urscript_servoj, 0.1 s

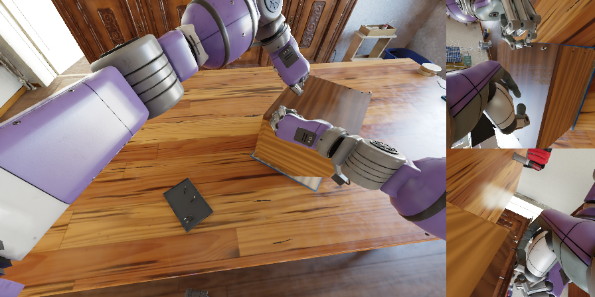R joints 68 61 -66 124 -3 -19 -14, 540 -102 226, 97 7 -24, -7 100 1, 0, tips 18 38 106, 20 51 108, 7 43 71, -10 41 63. L joints 108 -1 -67 41 98 -73 -119, 645 -114 252, 57 -32 -76, 72 64 27, 5, tips 17 -32 106, 18 -62 108, 7 -43 72, -10 -40 64. Torso joints 433. Base. Head 8 53. Camera 159 11 547, 60 9 -79, 15 -99 0
servoj([1.1941, 1.0590, -1.1460, 2.1609, -0.0515, -0.3310, -0.2519]) # right
rq_move(255) # right
set_thumb([0.018, 0.038, 0.106]) # right
set_index([0.020, 0.051, 0.108]) # right
set_middle([0.007, 0.043, 0.071]) # right
set_ring([-0.010, 0.041, 0.063]) # right
servoj([1.8852, -0.0148, -1.1766, 0.7143, 1.7080, -1.2742, -2.0847]) # left
rq_move(241) # left
set_thumb([0.017, -0.032, 0.106]) # left
set_index([0.018, -0.062, 0.108]) # left
set_middle([0.007, -0.043, 0.072]) # left
set_ring([-0.010, -0.040, 0.064]) # left
set_torso([0.433])
set_base([0.000, 0.000, 0.0000])
set_head([0.1476, 0.9179])

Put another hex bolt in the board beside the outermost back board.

servoj([1.2131, 1.0599, -1.1725, 2.1599, -0.0877, -0.3342, -0.2115]) # right
set_thumb([0.018, 0.039, 0.105]) # right
set_index([0.020, 0.050, 0.107]) # right
set_thumb([0.017, -0.033, 0.106]) # left
set_middle([0.006, -0.043, 0.072]) # left
set_ring([-0.010, -0.040, 0.065]) # left
